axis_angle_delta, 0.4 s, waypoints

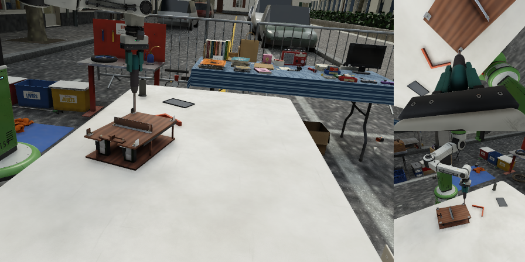R 671 -116 1022, 0 0 -100, -74 -67 0, 32. Base. Camera 1051 -1332 1266, -9 93 -36, 99 13 7

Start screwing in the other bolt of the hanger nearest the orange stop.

position: 0.0 0.0 0.0; rotation: 0.66 0.75 -0.01 0.4; gripper: 0.0
